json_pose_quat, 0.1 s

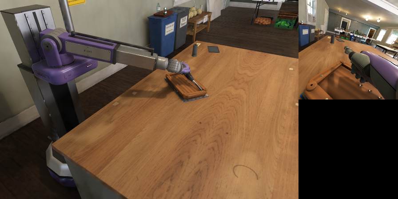R 616 490 64, -30 40 -87, 39 88 27, 0, tips 66 95 79, 22 36 73, 5 35 75, -11 33 75, -28 44 78. Base. Camera 1123 -619 698, -47 67 -58, 83 56 -2
{"arm": {"position": [0.616, 0.490, 0.064], "rotation": [0.189, -0.171, -0.951, -0.176], "gripper": 0.000, "thumb": [0.066, 0.095, 0.079], "index": [0.022, 0.036, 0.073], "middle": [0.005, 0.035, 0.075], "ring": [-0.011, 0.033, 0.075], "little": [-0.028, 0.044, 0.078]}, "base": [0.000, 0.000, 0.000]}

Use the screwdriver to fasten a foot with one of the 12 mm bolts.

{"arm": {"position": [0.613, 0.481, 0.063], "rotation": [0.202, -0.151, -0.963, -0.091], "thumb": [0.065, 0.095, 0.079], "index": [0.022, 0.036, 0.068], "middle": [0.005, 0.035, 0.070], "ring": [-0.011, 0.032, 0.070], "little": [-0.028, 0.044, 0.076]}}
